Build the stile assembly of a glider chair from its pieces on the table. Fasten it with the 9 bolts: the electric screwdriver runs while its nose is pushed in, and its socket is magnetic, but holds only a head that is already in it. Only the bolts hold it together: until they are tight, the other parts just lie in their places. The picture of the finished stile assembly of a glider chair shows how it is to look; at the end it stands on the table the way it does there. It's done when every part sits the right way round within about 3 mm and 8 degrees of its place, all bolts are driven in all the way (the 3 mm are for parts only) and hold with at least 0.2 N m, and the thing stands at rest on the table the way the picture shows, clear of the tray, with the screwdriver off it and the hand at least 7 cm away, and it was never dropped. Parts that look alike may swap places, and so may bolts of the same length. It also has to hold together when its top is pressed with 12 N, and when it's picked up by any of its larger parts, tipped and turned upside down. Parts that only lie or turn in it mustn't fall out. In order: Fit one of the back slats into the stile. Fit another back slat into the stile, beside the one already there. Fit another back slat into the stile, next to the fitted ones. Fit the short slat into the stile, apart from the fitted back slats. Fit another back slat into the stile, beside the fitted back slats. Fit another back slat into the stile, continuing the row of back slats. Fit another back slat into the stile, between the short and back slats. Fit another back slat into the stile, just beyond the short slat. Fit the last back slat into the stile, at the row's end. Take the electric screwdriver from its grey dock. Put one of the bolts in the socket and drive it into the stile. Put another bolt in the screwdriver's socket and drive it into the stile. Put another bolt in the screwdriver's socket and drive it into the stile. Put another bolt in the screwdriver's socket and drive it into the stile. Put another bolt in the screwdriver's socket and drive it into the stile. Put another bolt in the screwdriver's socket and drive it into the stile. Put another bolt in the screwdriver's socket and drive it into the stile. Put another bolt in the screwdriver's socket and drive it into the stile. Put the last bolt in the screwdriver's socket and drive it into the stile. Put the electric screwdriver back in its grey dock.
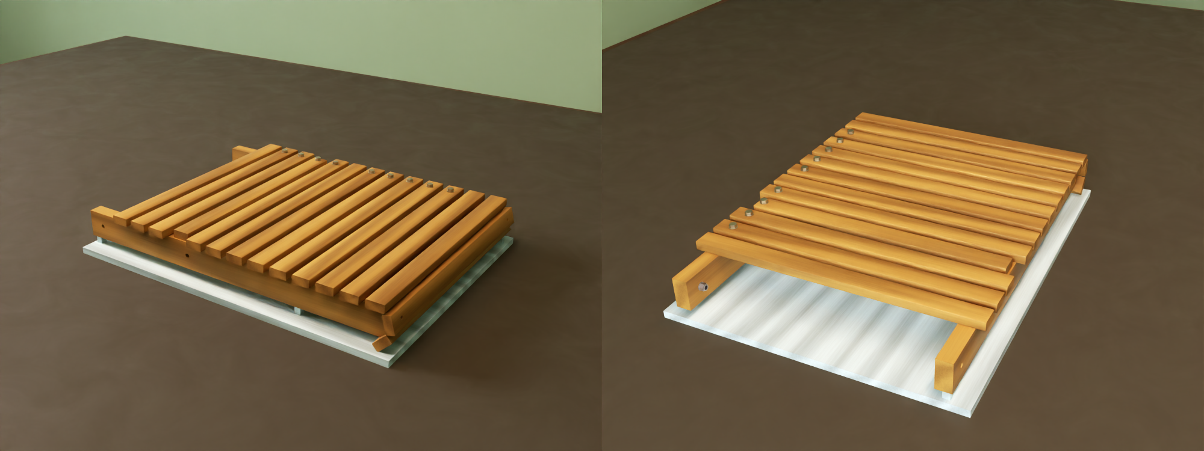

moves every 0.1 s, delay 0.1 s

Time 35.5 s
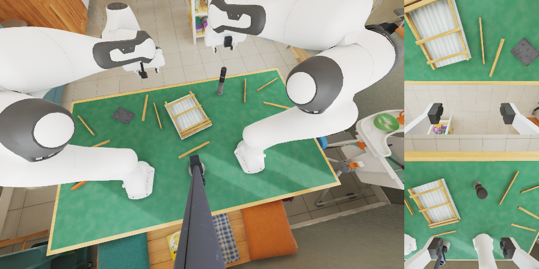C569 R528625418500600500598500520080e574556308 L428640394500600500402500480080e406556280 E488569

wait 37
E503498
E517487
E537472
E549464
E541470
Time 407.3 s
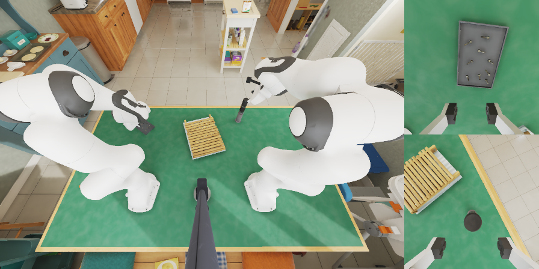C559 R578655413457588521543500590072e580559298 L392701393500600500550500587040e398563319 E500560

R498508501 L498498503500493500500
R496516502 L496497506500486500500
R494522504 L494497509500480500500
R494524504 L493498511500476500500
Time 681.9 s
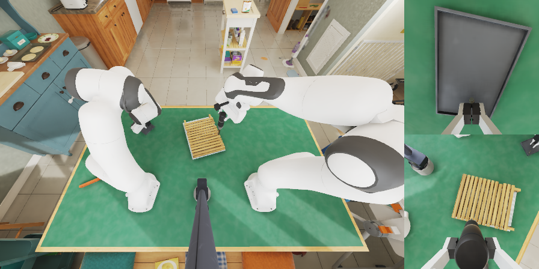C559 R529654371459588477450499587036e590559281 L393719398500600500543500590002e424576341 E500560

hold
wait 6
R501500500
R501501501
R501502501
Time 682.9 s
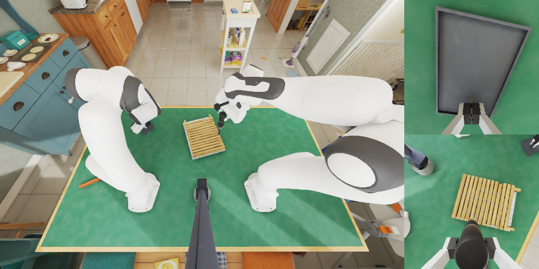C559 R529654371459588478450499587036e590559281 L393719398500600500543500590002e424576341 E500560

R501503501
R501503500
R501503500
R501503500
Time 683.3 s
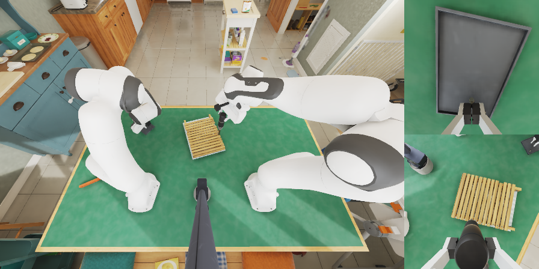C559 R529655372459588478450499587036e590559282 L393719398500600500543500590002e424576341 E500560

R501503500
R501502500
R500502500
R500502500
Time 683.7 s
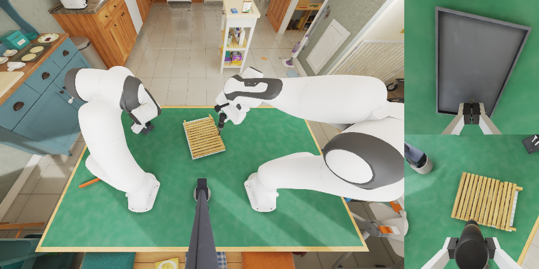C559 R530657372459588478450499587036e589558283 L393719398500600500543500590002e424576341 E500560

hold
R501500500
hold
R500499500
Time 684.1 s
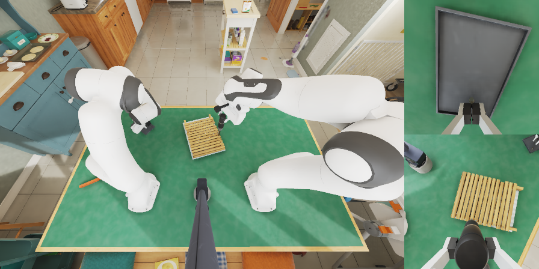C559 R530658372459588477450499587036e589558283 L393719398500600500543500590002e424576341 E500560

hold
hold
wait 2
R500500500
R500501501
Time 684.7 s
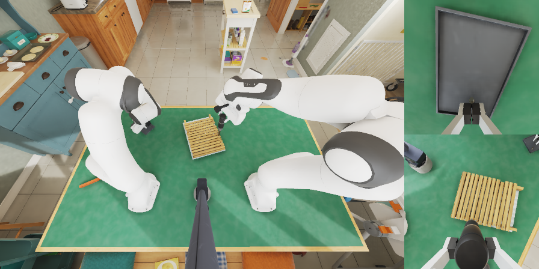C559 R530658371459588478450499587036e589558283 L393719398500600500543500590002e424576341 E500560

R499501501
R499500501
R499500500
R500500500
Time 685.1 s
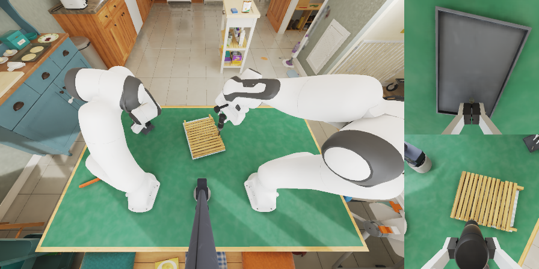C559 R529659372459589478450499587036e589558284 L393719398500600500543500590002e424576341 E500560

R501500500
hold
R502500501
R501500500
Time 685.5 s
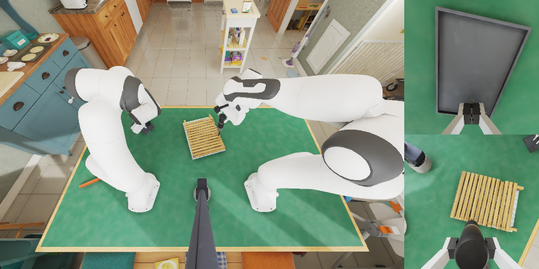C559 R529659372459588478450499587036e589558284 L393719398500600500543500590002e424576341 E500560

R499500499
hold
hold
hold
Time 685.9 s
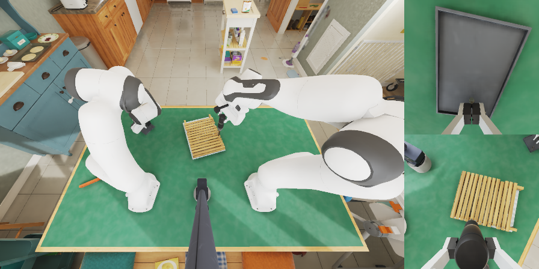C559 R529659372459589478450499587036e589558284 L393719398500600500543500590002e424576341 E500560

R501500499
hold
R502500500
R501500500
R499500499
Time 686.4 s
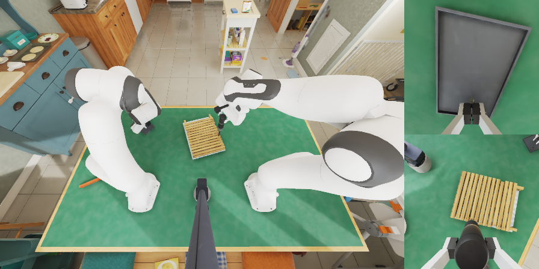C559 R530659372459588478450499587036e589558284 L393719398500600500543500590002e424576341 E500560

hold
hold
hold
R501500500
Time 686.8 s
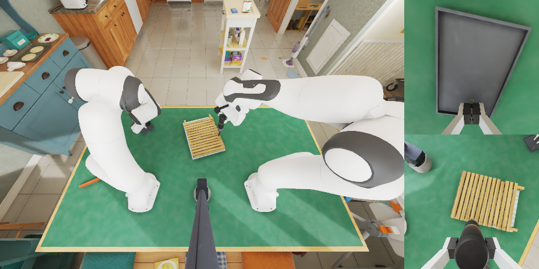C559 R529659371459589478450499587036e589558284 L393719398500600500543500590002e424576341 E500560

hold
R501500499
hold
hold
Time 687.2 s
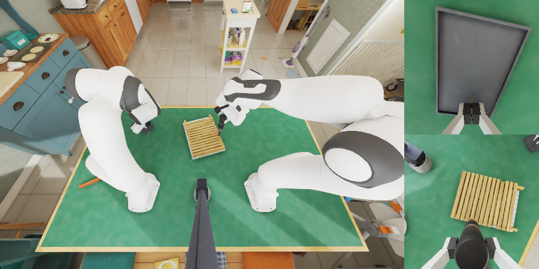C559 R530659371459588478450499587036e589558283 L393719398500600500543500590002e424576341 E500560

R499500499
R498500499
R499500500
R500500501
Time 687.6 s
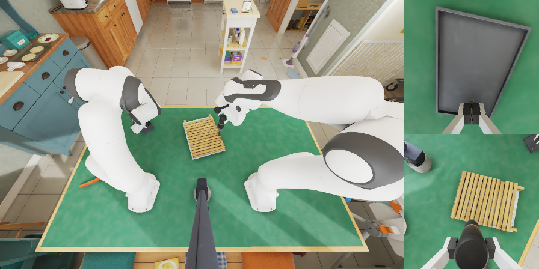C559 R530659371459589478450498587036e589558283 L393719398500600500543500590002e424576341 E500560

hold
R500500501
hold
hold
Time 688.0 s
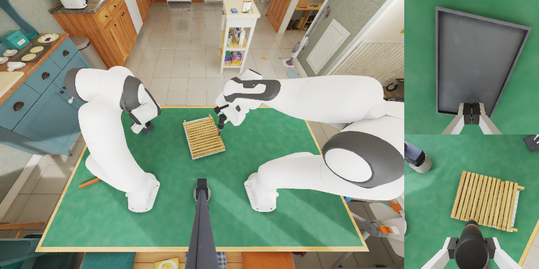C559 R529659371459589478450499587036e589558284 L393719398500600500543500590002e424576341 E500560

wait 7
R500501500
R500502500
R500504500
R500504500
hold
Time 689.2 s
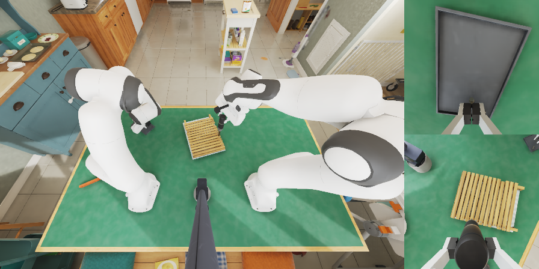C559 R530659371459589478450499587036e589558284 L393719398500600500543500590002e424576341 E500560

R500504500
hold
hold
hold
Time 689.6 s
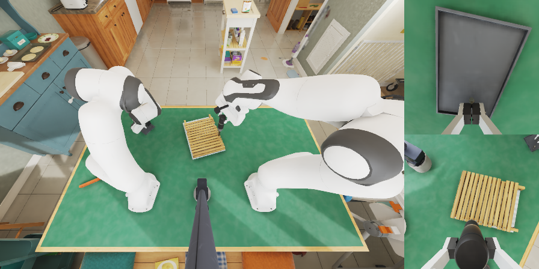C559 R530660372459588477450499587036e589558285 L393719398500600500543500590002e424576341 E500560

R500504499
hold
hold
hold
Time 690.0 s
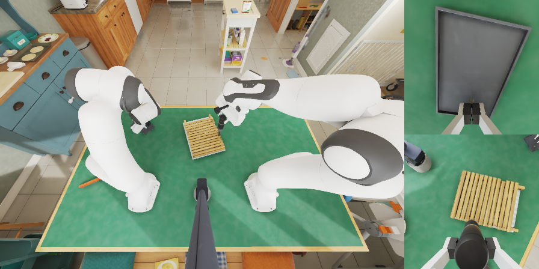C559 R530660372459588477450499587036e589558285 L393719398500600500543500590002e424576341 E500560

hold
hold
Re503500504
R500504500
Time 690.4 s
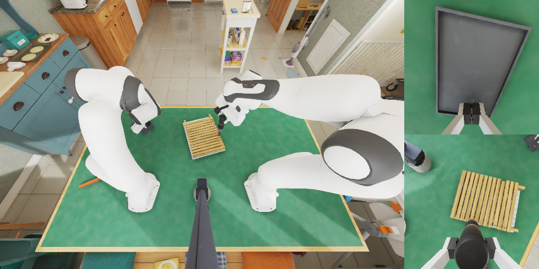C559 R530660371459588478450499587036e589558285 L393719398500600500543500590002e424576341 E500560

L501499501500498499500
R500504500 L503497502500494498500
R499505499 L507495503501489496500e502497496
L511493504501485494500
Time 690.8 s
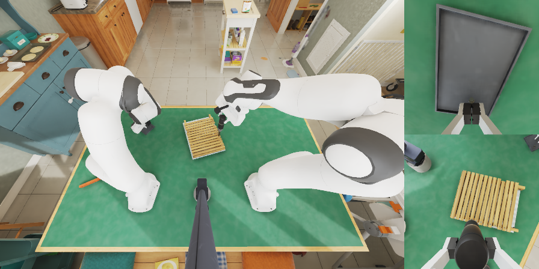C559 R530660372459588477450499587036e590558285 L393718398501600500541500591002e424576341 E500560

L514492505500480492500
L516491506499477491500
L517490506499475490500
R500505500 L518489506499475490500
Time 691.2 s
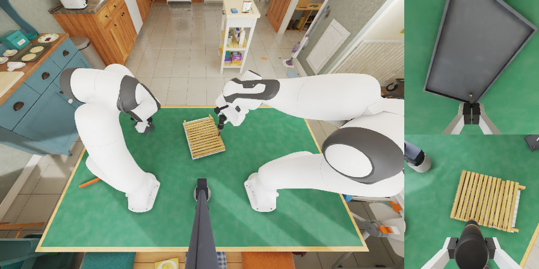C559 R530661372459588477450499587036e590558286 L398715400510599502516496599002e423574338 E500560

L517489507498475489500
L517490507497476489500
L517490506496476489500
L517489506495476488500
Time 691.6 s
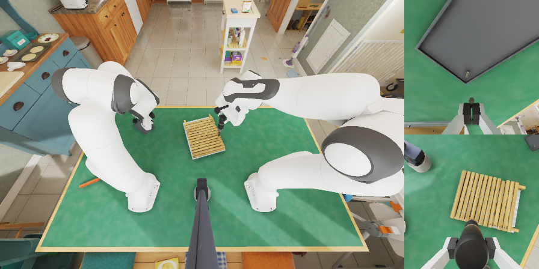C559 R530661372459588477450500587036e590558286 L406711403525597507473500596002e422571335 E500560

L517490506494477488500
L517491506494477488500
L517491506493477488500
L516491507492477488500
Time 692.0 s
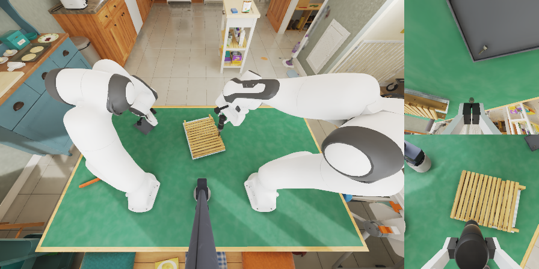C559 R530661372459588477450500587036e590558286 L414706406538592510442515580002e420570333 E500560

R500505499 L517490507491478488500
L517491506490479487500e502499498
L517491506490479487500
L517492506489479487500
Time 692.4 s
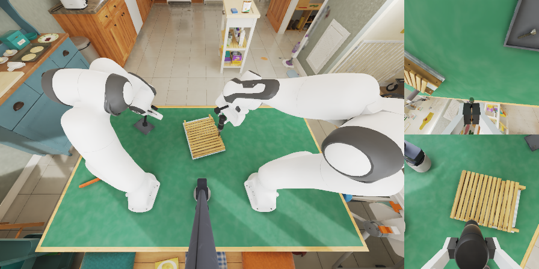C559 R530661372459588477450499587036e590558286 L421702408550585513424537553002e420569332 E500560

L517491507488480487500
R499504499 L517492506488481486500
L517492506487481486500
L517492506486481486500
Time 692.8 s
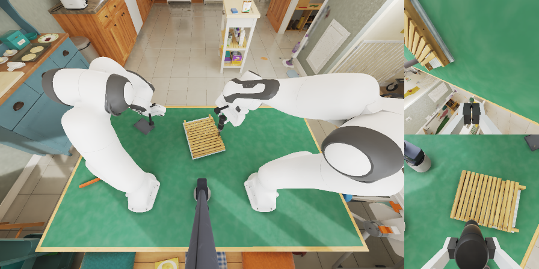C559 R530661372459588477450499587036e590558286 L428699411562577516422559520002e420569332 E500560

R500504499 L517492506485482487500
L516492506485483486500
L516492506485483486500
L516493506484484486500
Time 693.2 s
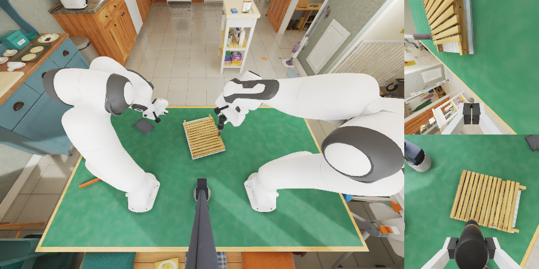C559 R530661372459588477450499586036e590558286 L435696413570569518432573489002e420569333 E500560

L518494506483485486500
L517494506483486485500
L516493506483486485500
L516493506482487485500
